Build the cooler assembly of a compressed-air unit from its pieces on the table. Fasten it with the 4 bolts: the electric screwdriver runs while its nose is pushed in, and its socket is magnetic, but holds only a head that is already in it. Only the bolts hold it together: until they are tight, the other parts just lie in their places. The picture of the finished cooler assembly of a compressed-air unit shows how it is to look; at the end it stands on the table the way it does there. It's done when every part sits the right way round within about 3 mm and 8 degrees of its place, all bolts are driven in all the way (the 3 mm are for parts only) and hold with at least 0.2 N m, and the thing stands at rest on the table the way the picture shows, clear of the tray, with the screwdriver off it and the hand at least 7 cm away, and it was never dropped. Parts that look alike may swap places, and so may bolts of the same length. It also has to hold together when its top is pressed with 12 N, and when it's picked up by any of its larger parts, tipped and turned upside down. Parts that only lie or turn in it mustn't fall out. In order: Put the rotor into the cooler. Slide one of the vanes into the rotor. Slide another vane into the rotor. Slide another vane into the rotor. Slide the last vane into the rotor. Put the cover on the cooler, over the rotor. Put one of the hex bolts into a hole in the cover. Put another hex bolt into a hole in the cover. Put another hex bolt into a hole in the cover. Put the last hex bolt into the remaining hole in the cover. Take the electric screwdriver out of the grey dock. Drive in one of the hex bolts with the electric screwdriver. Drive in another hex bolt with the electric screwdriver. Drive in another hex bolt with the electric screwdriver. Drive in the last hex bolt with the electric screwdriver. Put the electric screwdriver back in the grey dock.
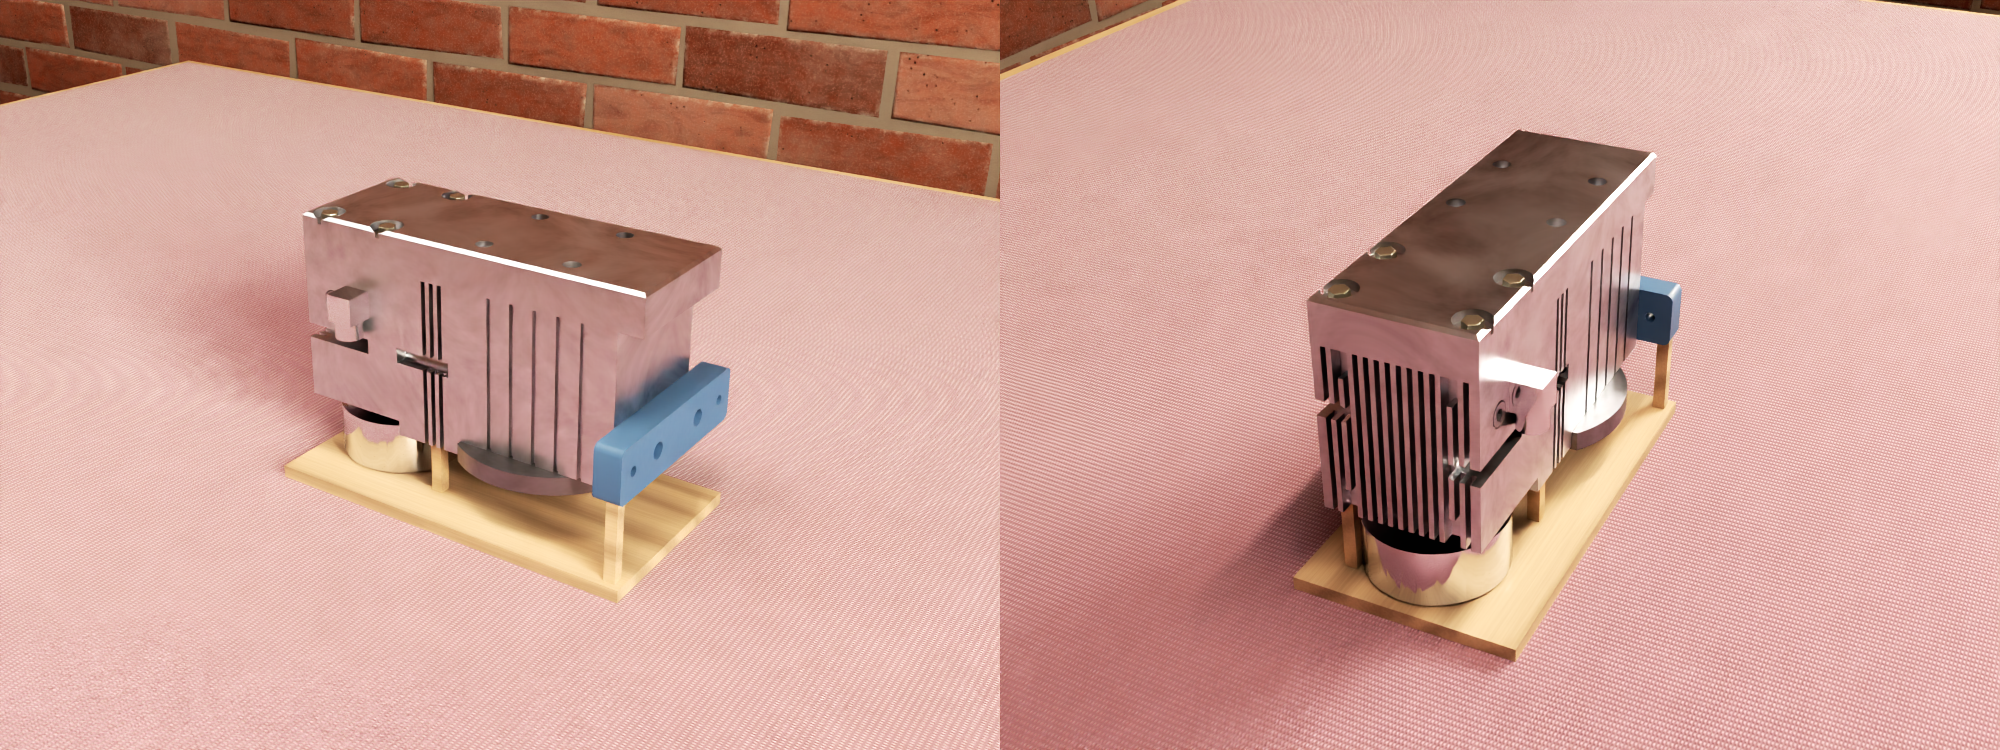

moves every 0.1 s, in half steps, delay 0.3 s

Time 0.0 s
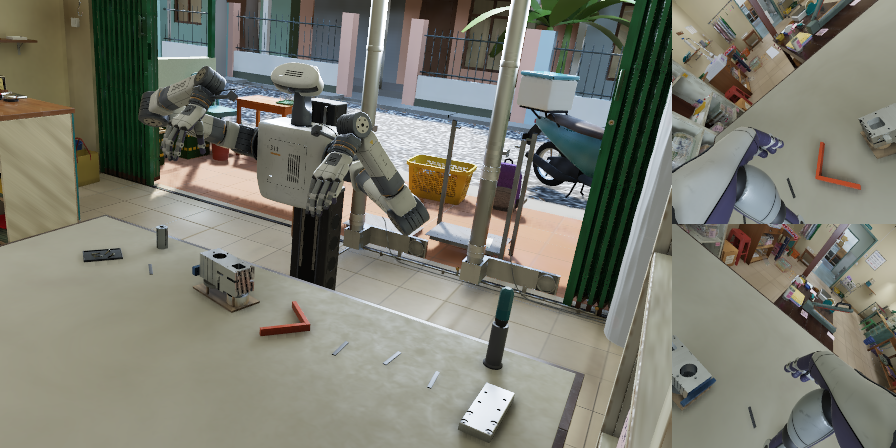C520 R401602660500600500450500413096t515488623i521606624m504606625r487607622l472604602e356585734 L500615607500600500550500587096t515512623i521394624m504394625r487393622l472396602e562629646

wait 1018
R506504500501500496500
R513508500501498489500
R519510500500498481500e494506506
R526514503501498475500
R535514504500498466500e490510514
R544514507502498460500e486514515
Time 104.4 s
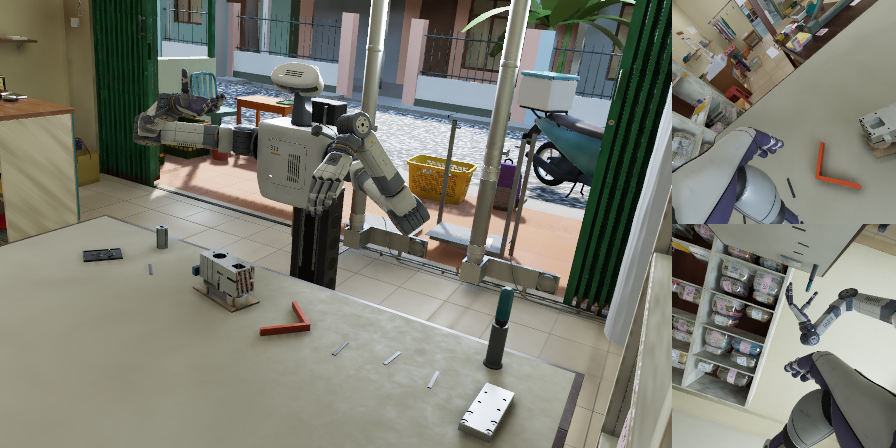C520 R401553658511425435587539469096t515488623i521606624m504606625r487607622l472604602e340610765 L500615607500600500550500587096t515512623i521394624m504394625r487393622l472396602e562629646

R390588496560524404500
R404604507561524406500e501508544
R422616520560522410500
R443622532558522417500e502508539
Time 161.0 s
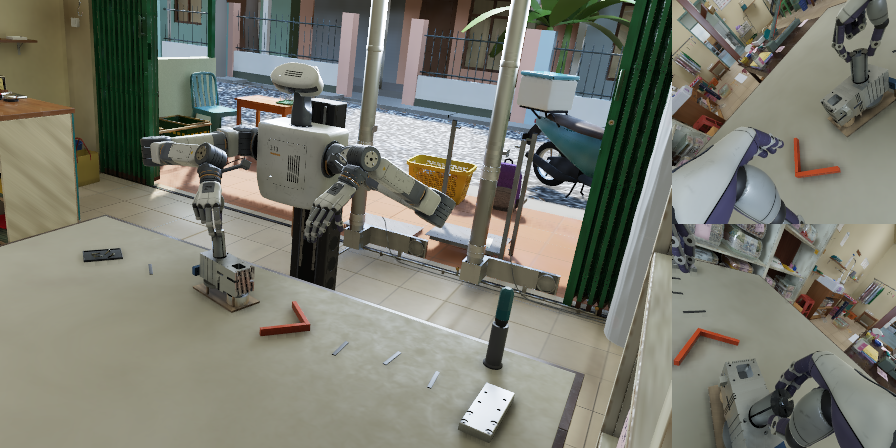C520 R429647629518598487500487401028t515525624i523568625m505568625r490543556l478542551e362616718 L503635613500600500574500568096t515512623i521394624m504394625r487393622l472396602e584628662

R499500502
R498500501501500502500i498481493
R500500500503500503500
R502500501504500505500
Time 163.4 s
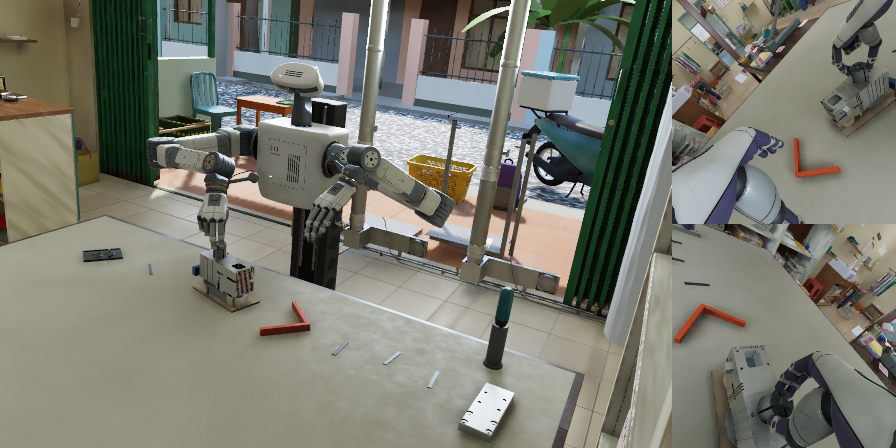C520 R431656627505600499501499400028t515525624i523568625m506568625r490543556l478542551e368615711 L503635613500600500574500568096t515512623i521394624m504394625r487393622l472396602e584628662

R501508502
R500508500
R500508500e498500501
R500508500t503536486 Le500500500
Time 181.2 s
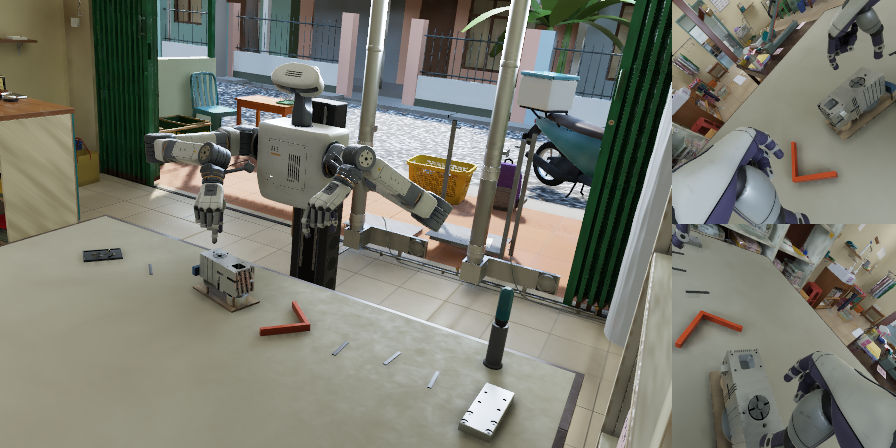C520 R428648629508600497503497400047t515505625i515590626m506544575r490541565l479539559e366612714 L498635614500600500575500566048t515498624i515414621m506456575r490459566l478461560e581630660

R415462545490486480500t500509500i500488500 L395512532500510500500t501489492i502512500
R415460543490486480500t500508500i500488500e452512588 L395508532500510500500t501490497i501505500
R417460542490486480500t500509500i500495500 L395510534501512502500t501488499i501504499
R417458542490486480500t500502500i500497500 L396510536499512502500t500498499i501504498m500500499r500500499l501500499
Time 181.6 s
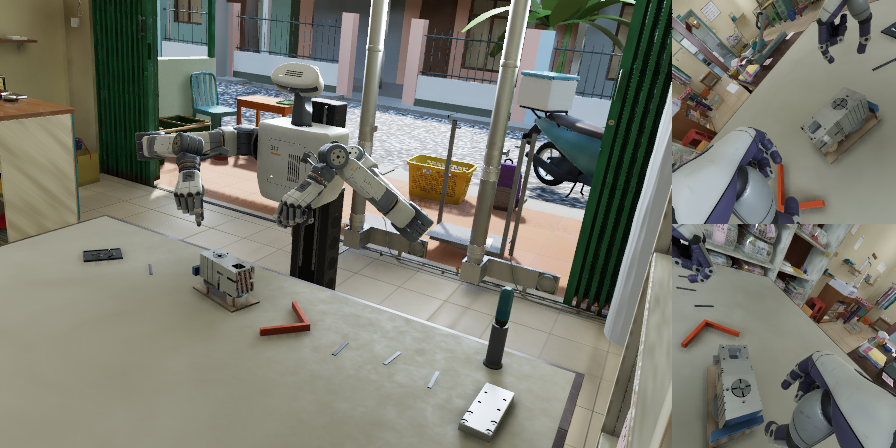C520 R411640638522597490512488402024t515520624i515573625m506543574r490541565l479539559e350616733 L476637621500600500580500560023t517482607i517431608m506456575r490459566l478461560e562638648

R415458543490486482500t501507498i501490498m500500499 L396512536498510501500t500494497i502511495m500500497r500500497l501500497
R413458543488486483500t502518494i503478493m500500497r500500497l500501498 L395514534500510500500t501486494i503517491m500500497
R417460542488486481500t503528490i505471488m500500497l501500497e487514559 L397512532500512500500t501483493i502515492m500500497r500500497l501500497
R419462544490486480500t502519493i503483492m500500497r500500497l501501497 L397510532499512502500t500503503i498491505m500500502r500500502l500500502
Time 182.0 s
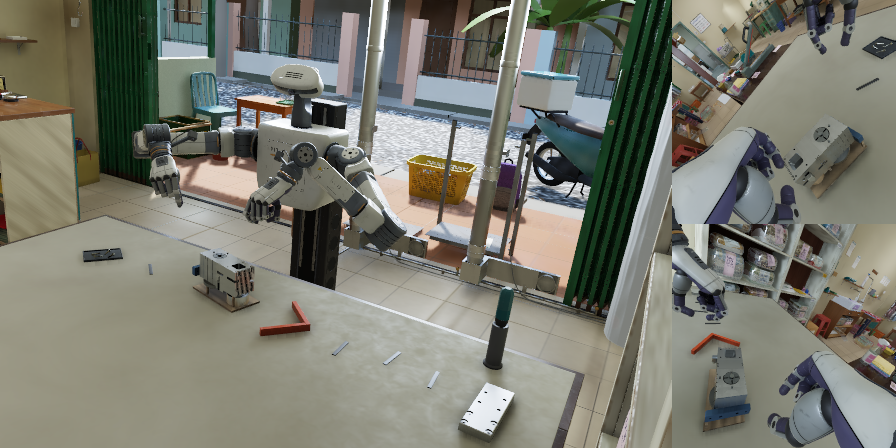C520 R396632646535593487519479404014t515526625i515567626m506543574r490541565l479539559e345618746 L457639627499600499584501555012t517474606i518436607m506456574r490459565l479461559e546641642

R419462544490486480500t499490504i498515505m500500502r500500502l500500502 L397512534499510502500t500508503i498486507m500500503r500500502l500500502
R425468542490488482500r500500502l500500502 L397512534501510502500t500508504i497488506
R432470538491488484500i498513504 L395510534501512502500i498496501r500500502l500500501
R444474530494490487500t499496501m500500501r500500502l500500501 L395512534499512502500
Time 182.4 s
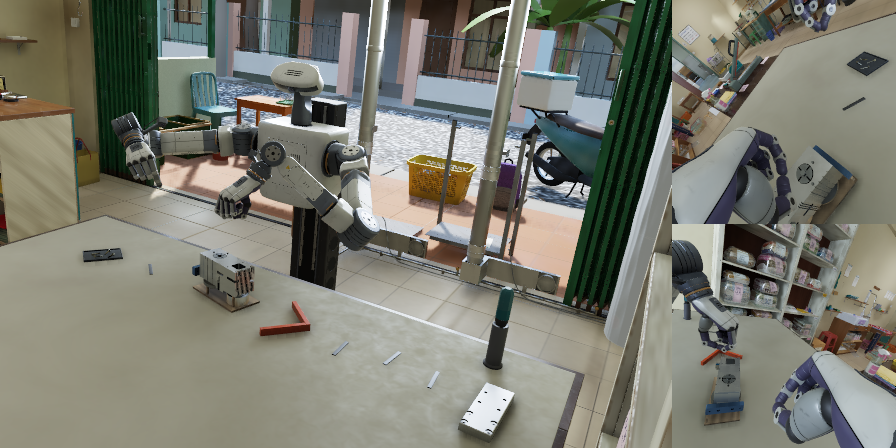C520 R379623655548586483524468408000t516540621i518550621m506544571r490541562l479539556e342621759 L436642634499600499588501548000t518465604i521443605m506457572r491460564l479461558e527641639

R462480520495492491500 L398510536498510501500
R478486511 L400514535498510501500i499500500
R491496505499498498500 L403522532499510502500
R498498501 L411536530501508502500
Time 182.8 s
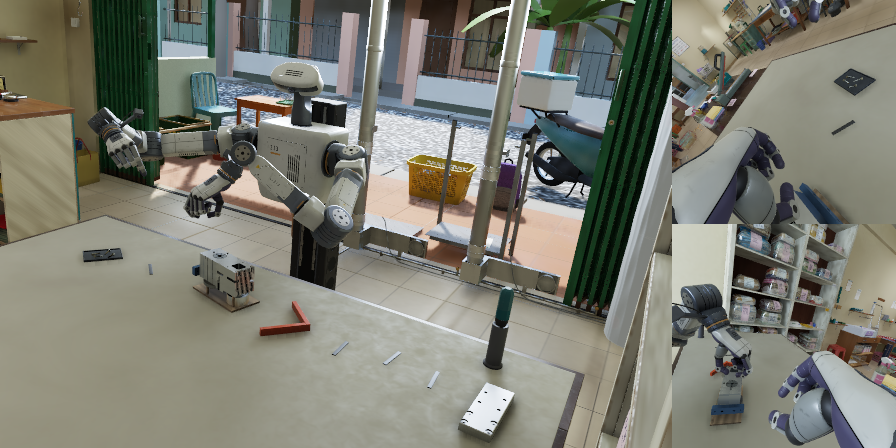C520 R366617662559579482528460413009t515530624i515564625m506544574r490541566l479539559e341624764 L411644642499600499592501540009t518470606i518436607m506456574r491460566l479461560e503641641

L423550528501506502500
L434566524
L446584521
L451594519
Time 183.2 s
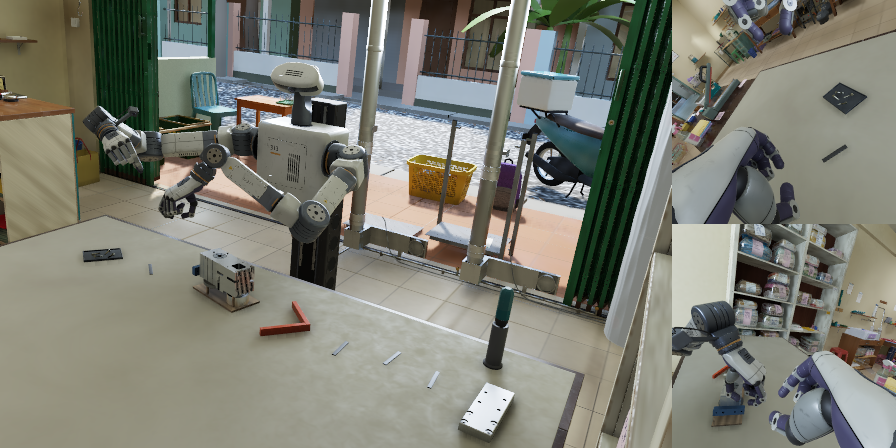C520 R365616663560578483528459413009t515529624i515564625m506544574r490541566l479539559e341624763 L393651649499600499594501534009t518470606i518436607m506456574r491460566l479461560e489641646

L453600519
L454596514
L459586510
L467570508e483520520
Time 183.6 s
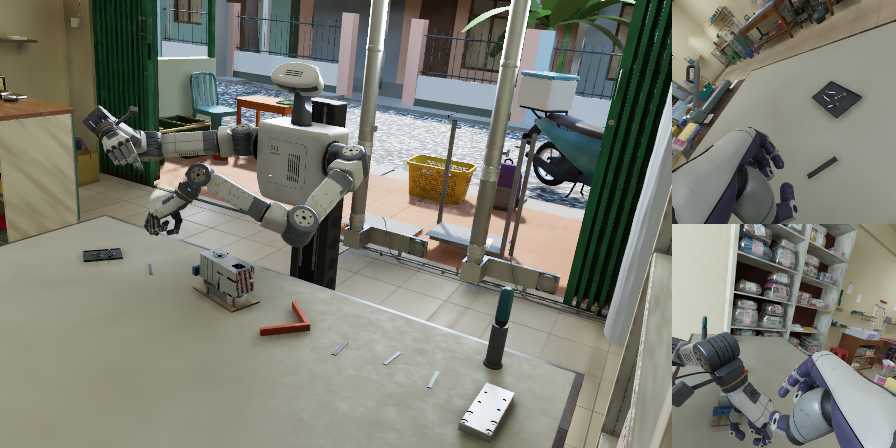C520 R365616663560578483528459413009t515529624i515564625m506544574r490541566l479539559e341624763 L382669653498600499594502534009t518470606i518436607m506456574r491460566l479461560e483649653

Re499494504 L476548505
L486528502
hold
hold
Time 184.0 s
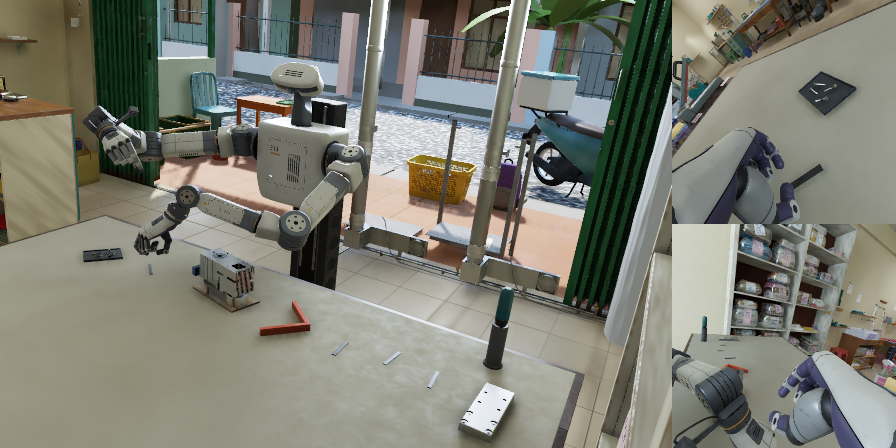C520 R365616663560578483528459413009t515529624i515564625m506544574r490541566l479539559e341624763 L375683655498600499594502534009t518470606i518436607m506456574r491460566l479461560e480653657

hold
hold
hold
hold
hold
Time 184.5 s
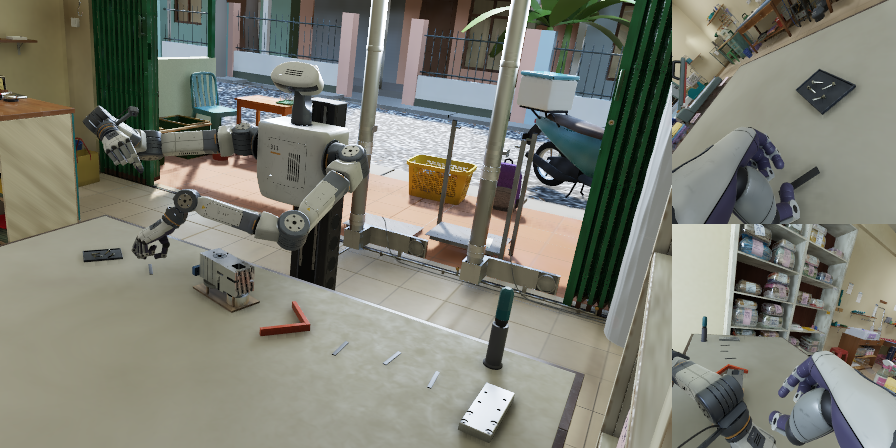C520 R365616663560578483528459413009t515529624i515564625m506544574r490541566l479539559e341623764 L374686655498600499594502534009t518470606i518436607m506456574r491460566l479461560e479653658

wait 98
L500502500
L499508498
L499516498e502498493
L500524500
L499526498e504498493
L499526498
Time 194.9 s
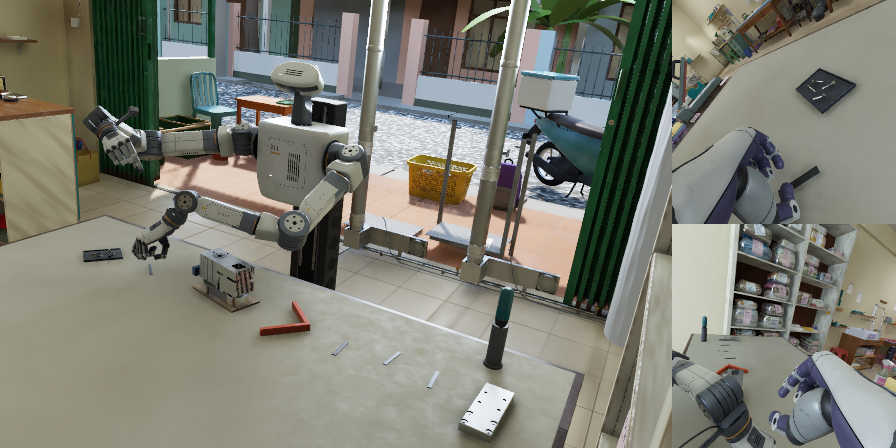C520 R365616663560578483528459413009t515529624i515564625m506544574r490541566l479539559e341623764 L374687655498600499594502534009t518470606i518436607m506456574r491460566l479461560e479653658

L501522498
L502518499
L500512500
hold
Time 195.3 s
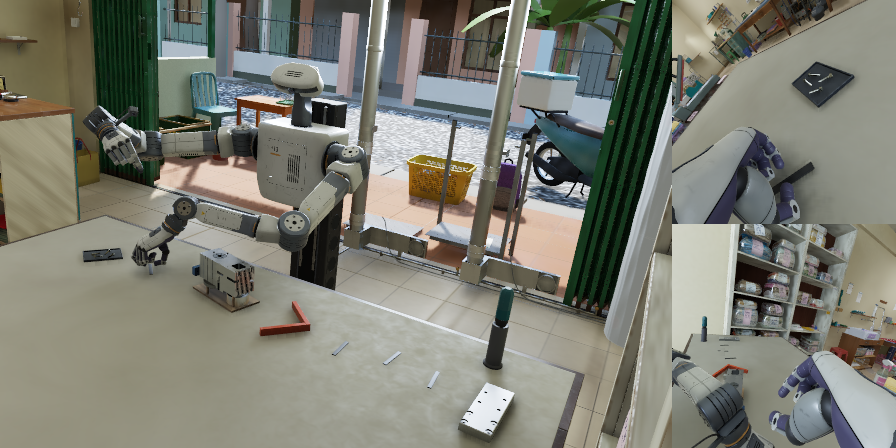C520 R365616663560578483528459413009t515529624i515564625m506544574r490541566l479539559e341624764 L374692654498600499594502534009t518470606i518436607m506456574r491460566l479461560e480653657

hold
hold
hold
hold
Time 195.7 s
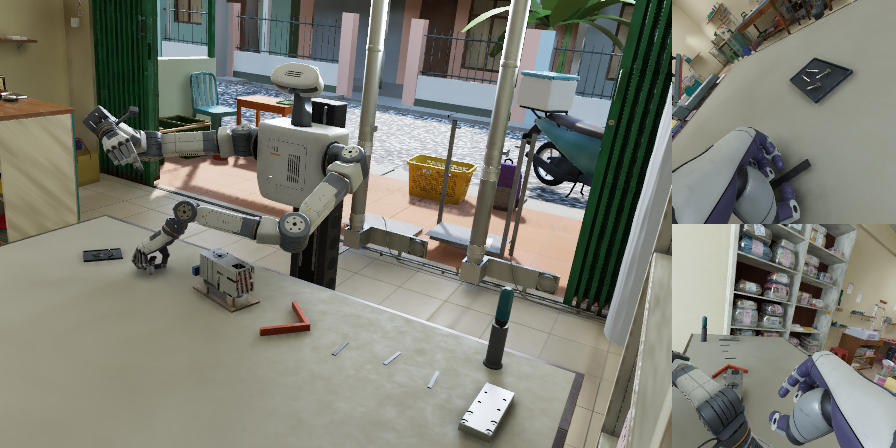C520 R365616663560578483528459413009t515529624i515564625m506544574r490541566l479539559e341624764 L374694654498600499594502534009t518470606i518436607m506456574r491460566l479461560e480655658

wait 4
L500502500
L500504500
L500504500
L500504500
L500504500
L500506500t500497500i500503500
Lt500498500i500502500r500500499
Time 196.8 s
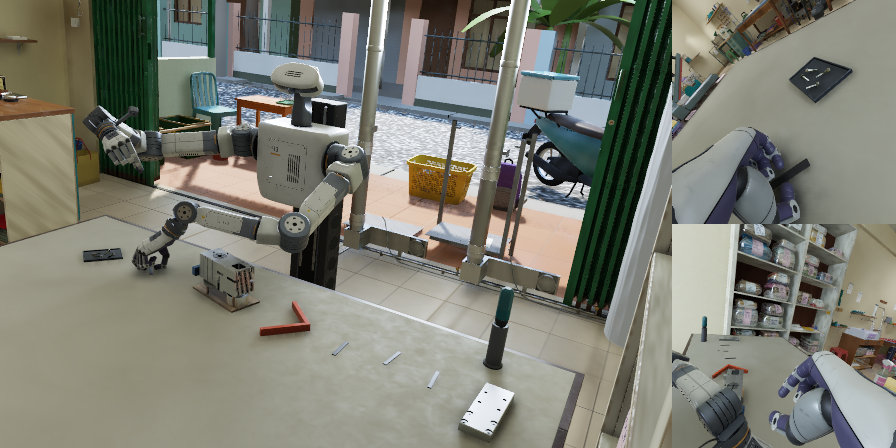C520 R365616663560578483528459413009t515529624i515564625m506544574r490541566l479539559e341624764 L374694654498600499594502534009t518470606i518436607m506456574r491460566l479461560e480655658

Lt500495499i500504499m500500497r500500497l500500498
Li501503499l501500497
Lm500500497r500500497
Lt500498499i500502499m500500497r499500497l501500497
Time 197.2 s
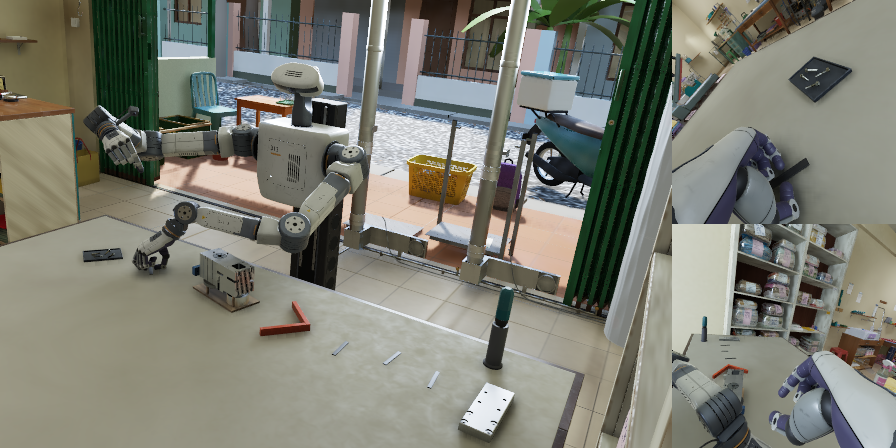C520 R365616663560578483528459413009t515529624i515564625m506544574r490541566l479539559e341624764 L374695655498600499594502534006t518468606i518438607m506457573r491460565l479461559e480655658

L500504500t500498500m500500497
Li500502500m500500497r500500497l500500498
Lt500498500i500502500m500500497r500499497l500500498
L500504500m500500497l500499498
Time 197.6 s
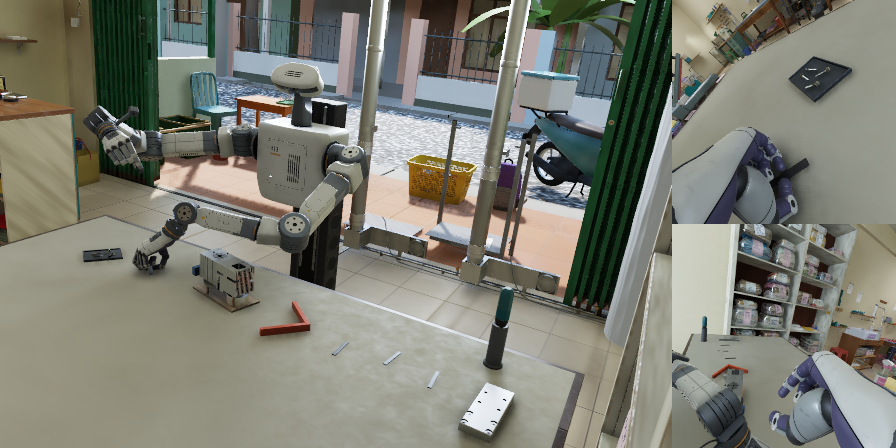C520 R365616663560578483528459413009t515529624i515564625m506544574r490541566l479539559e341624764 L374695654498600499594502534002t517465605i518440606m506456569r490460562l479461556e480655658

Li500502500m500500497r500499498l500499498
Lt500498500m500499498r500499498
Li500502500l500499499
Lm500499499r499499499
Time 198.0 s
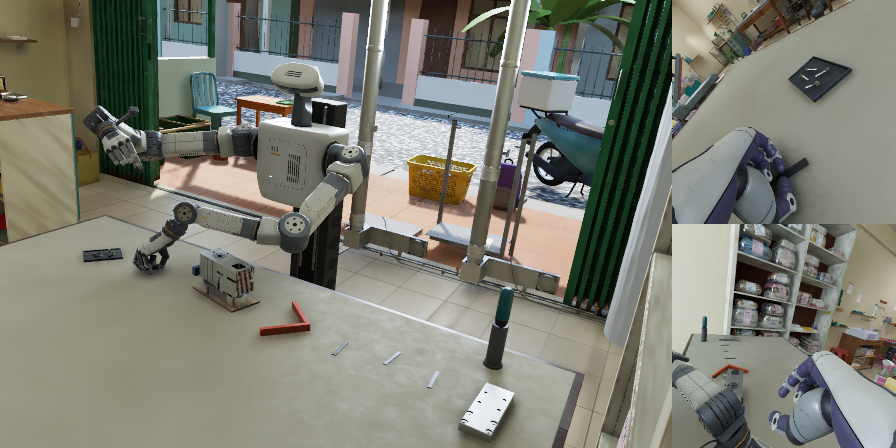C520 R365616663560578483528459413009t515529624i515564625m506544574r490541566l479539559e341624764 L374695655498600499594502534000t517463605i519442606m506456565r490459558l479460553e480655658

Li500503500r499499499l500499499
hold
Lt501497499
L502506499
Le493552546
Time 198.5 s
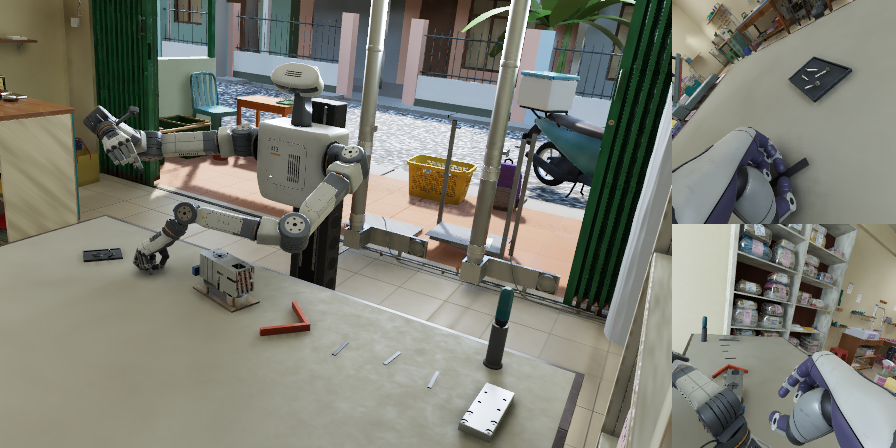C520 R365616663560578483528459413009t515529624i515564625m506544574r490541566l479539559e341624764 L374695655498600499594503534000t517463605i518442606m506455564r490458557l478459552e480655658

hold
Lt500497499
hold
hold
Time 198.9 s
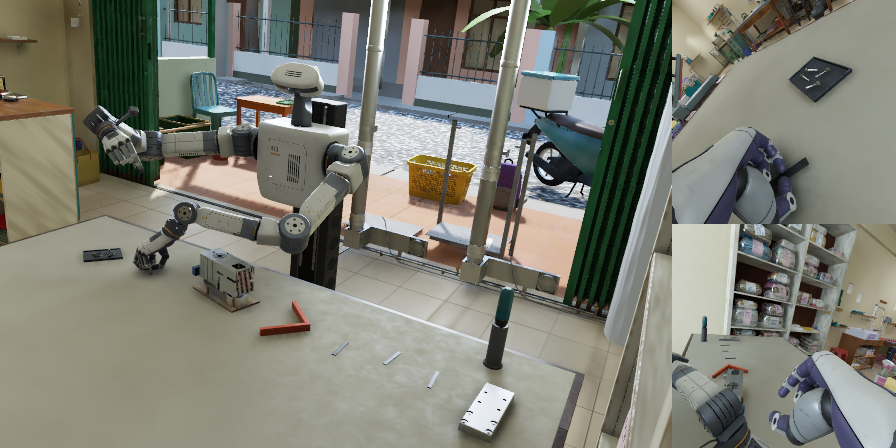C520 R365616663560578483528459413009t515529624i515564625m506544574r490541566l479539559e341623764 L374695654497600499594503534000t518463605i518442607m506455563r490458557l478458551e480658661

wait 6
Li501503499
R505500496 L500504500
R513498494 L500498500e501490491
R528498487 L500486500e502478480
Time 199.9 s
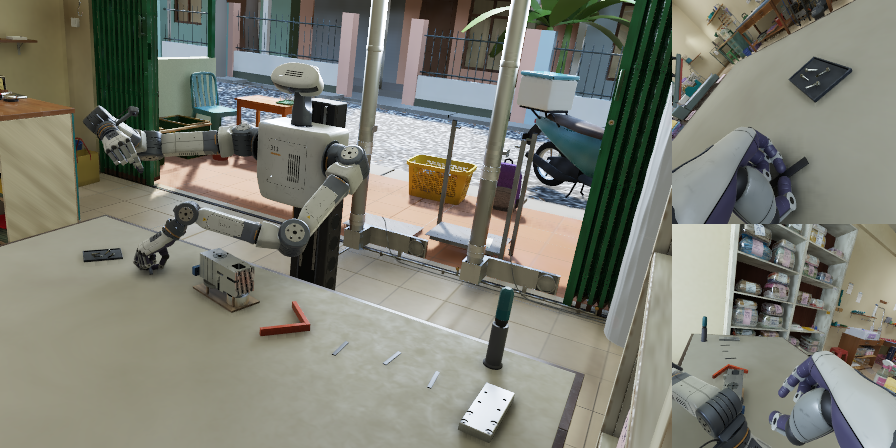C520 R365616663560578483528459413009t515529624i515564625m506544574r490541566l479539559e341623764 L374695654497600499594503534000t518463605i518442607m506455563r490458557l478458551e479661664

R543496483 L500472500e502468472
R558496478 L504452499504500501500i500504499e504460465
R568494475 L510436497507500502500t500497499
R573494473e504492478 L513418494512500505500i500504498
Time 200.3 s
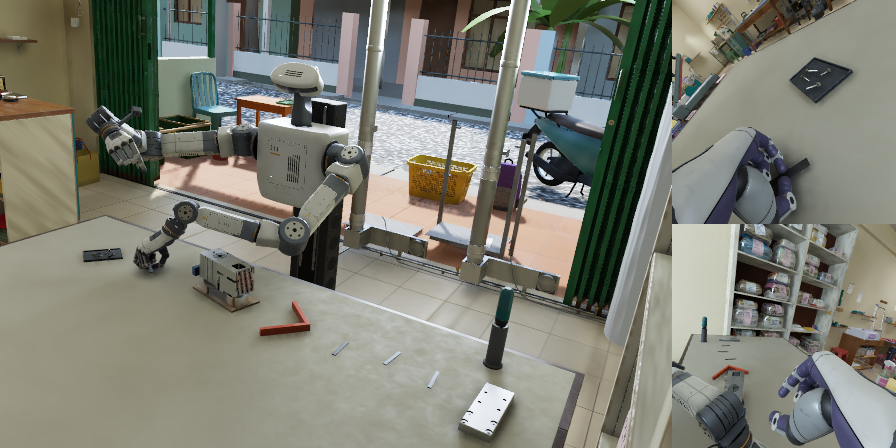C520 R369616661560578483528459413009t515529624i515564625m506544574r490541566l479539559e341623763 L374693654498600499594502534000t518463606i519442607m506455563r490458557l478458551e480659662

R575494473 L514408491514500506500
R574496475 L514398490516500505500
R561500479 L513412494516502504500
R532500488 L507446496
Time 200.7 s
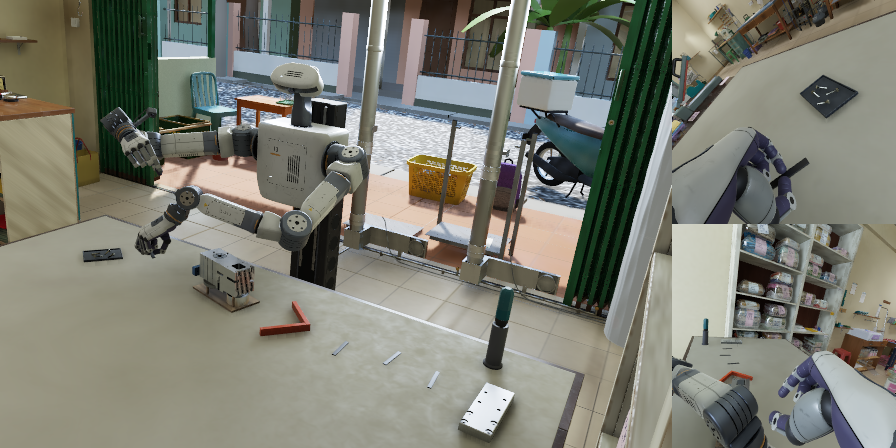C520 R383614656560578483528459413009t515529624i515564625m506544574r490541566l479539559e342623759 L376679654495600505594503534000t518463606i518443608m506455563r490458557l478458551e481652656

hold
hold
hold
hold
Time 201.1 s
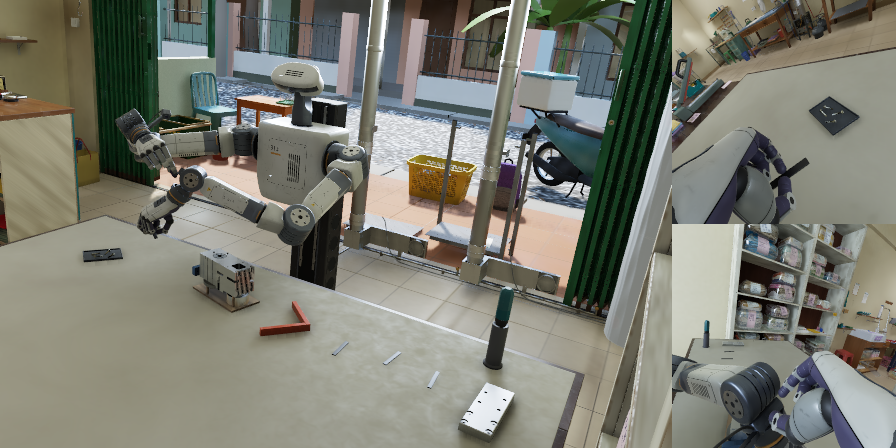C520 R393614652560578483528459413009t515529624i515564625m506544574r490541566l479539559e343622754 L378664653493599513594502534000t518463606i518443608m506455563r490458557l478458551e481646652

hold
hold
hold
hold
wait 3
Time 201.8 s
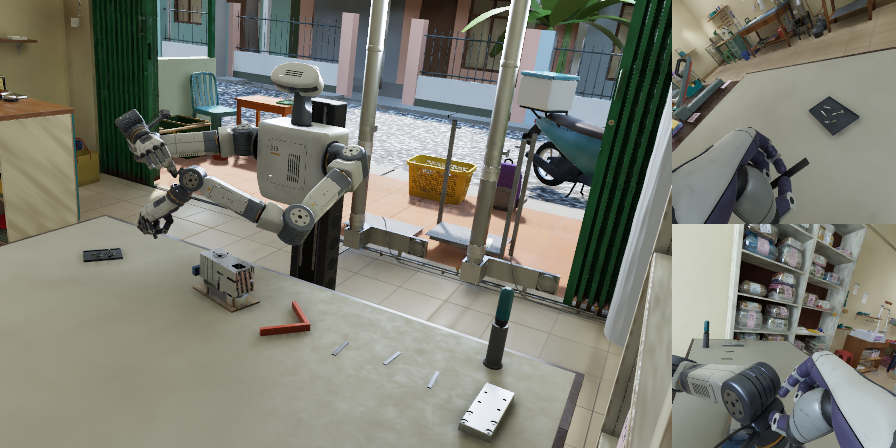C520 R393614652560578483528459413009t515529624i515564625m506544574r490541566l479539559e343622754 L378665653493599513594502534000t518463606i518443608m506455563r490458557l478458551e481646652

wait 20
Lt499497499
hold
hold
hold
hold
hold
hold
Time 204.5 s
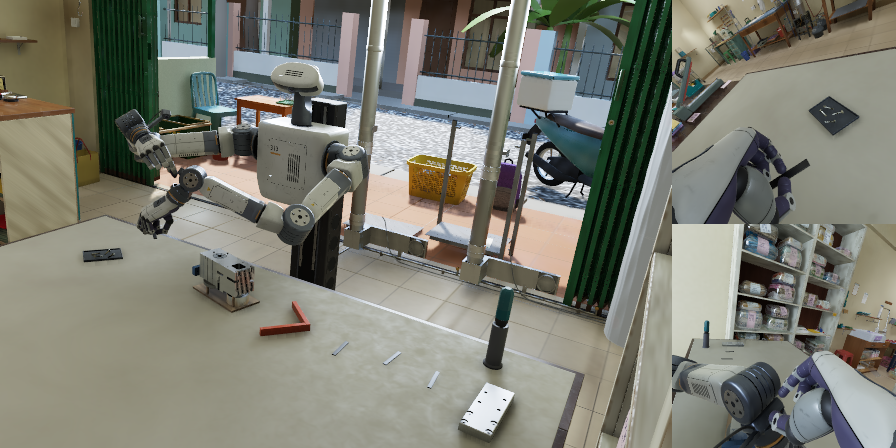C520 R393614652560578483528459413009t515529624i515564625m506544574r490541566l479539559e343622754 L378665653493599513594502534000t517463606i518443607m506455563r490458557l478458551e481646652

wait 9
Lt501496498
hold
hold
hold
hold
